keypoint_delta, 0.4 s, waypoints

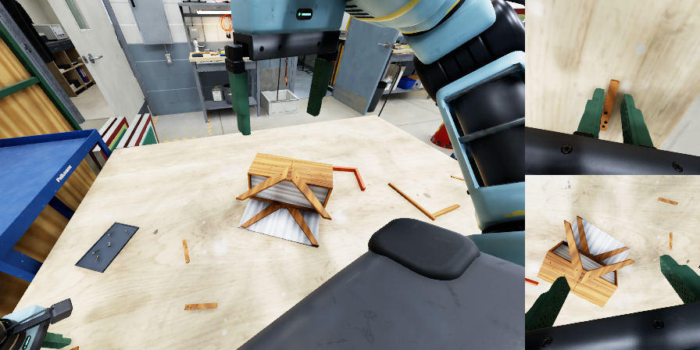R 28 106 245, 0 100 0, -87 0 -49, 110. L -422 517 19, 0 100 0, 38 0 -92, 22. Base. Head -30 42. Camera 546, 0 67 74, 100 0 0

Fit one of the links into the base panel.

R500499500 L499518499499500501500500501 B500500500
